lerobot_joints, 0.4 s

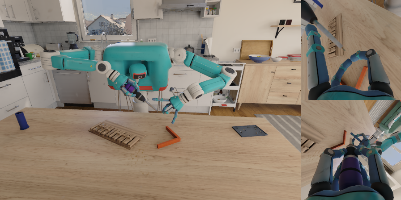R joints 85 47 -79 127 78 -34 23, 328 40 218, 0 76 -65, 17 64 75, 29, tips 0 -21 123, 21 0 122, 0 21 122, -21 0 122. L joints 19 70 -35 126 -74 50 -145, 323 191 106, 0 -79 -61, -100 0 0, 1, tips 0 8 110, 91 0 113, 0 -7 110, -89 0 114. Torso joints 412. Base. Camera 1140 234 535, -91 -12 -40, -13 99 -2
{"right_j1.pos": 85.2, "right_j2.pos": 47.2, "right_j3.pos": -79.2, "right_j4.pos": 127.1, "right_j5.pos": 77.7, "right_j6.pos": -33.8, "right_j7.pos": 22.8, "right_grip.pos": 23, "right_thumb_x.pos": 0.0, "right_thumb_y.pos": -21.0, "right_thumb_z.pos": 122.7, "right_index_x.pos": 20.8, "right_index_y.pos": 0.0, "right_index_z.pos": 121.7, "right_middle_x.pos": 0.0, "right_middle_y.pos": 21.1, "right_middle_z.pos": 122.1, "right_ring_x.pos": -20.8, "right_ring_y.pos": 0.0, "right_ring_z.pos": 122.3, "left_j1.pos": 19.4, "left_j2.pos": 70.2, "left_j3.pos": -35.1, "left_j4.pos": 125.9, "left_j5.pos": -74.5, "left_j6.pos": 50.2, "left_j7.pos": -145.3, "left_grip.pos": 1, "left_thumb_x.pos": 0.0, "left_thumb_y.pos": 7.7, "left_thumb_z.pos": 110.3, "left_index_x.pos": 90.7, "left_index_y.pos": 0.0, "left_index_z.pos": 113.4, "left_middle_x.pos": 0.0, "left_middle_y.pos": -6.5, "left_middle_z.pos": 109.5, "left_ring_x.pos": -88.8, "left_ring_y.pos": 0.0, "left_ring_z.pos": 114.2, "t1.pos": 412.5, "forward.pos": 0.0, "left.pos": 0.0, "turn_left.pos": 0.0}

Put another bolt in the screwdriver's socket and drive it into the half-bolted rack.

{"right_j1.pos": 90.4, "right_j2.pos": 53.0, "right_j3.pos": -80.3, "right_j4.pos": 127.2, "right_j5.pos": 91.7, "right_j6.pos": -44.3, "right_j7.pos": 13.2, "right_grip.pos": 11, "right_thumb_x.pos": -1.0, "right_thumb_y.pos": 2.0, "right_thumb_z.pos": 109.6, "right_index_x.pos": -7.2, "right_index_y.pos": 2.0, "right_index_z.pos": 103.8, "right_middle_x.pos": -5.0, "right_middle_y.pos": -9.9, "right_middle_z.pos": 102.1, "right_ring_x.pos": 11.2, "right_ring_y.pos": 1.0, "right_ring_z.pos": 101.3, "left_j1.pos": 14.2, "left_j2.pos": 77.3, "left_j3.pos": -30.5, "left_j4.pos": 123.4, "left_j5.pos": -67.7, "left_j6.pos": 52.9, "left_j7.pos": -149.7, "left_grip.pos": 10, "left_thumb_x.pos": 0.0, "left_thumb_y.pos": 13.5, "left_thumb_z.pos": 111.0, "left_index_x.pos": 95.9, "left_index_y.pos": 0.0, "left_index_z.pos": 108.7, "left_middle_x.pos": 0.0, "left_middle_y.pos": -12.9, "left_middle_z.pos": 111.5, "left_ring_x.pos": -96.2, "left_ring_y.pos": 0.0, "left_ring_z.pos": 108.3, "t1.pos": 425.3, "forward.pos": 0.1, "left.pos": 0.0, "turn_left.pos": 0.0}
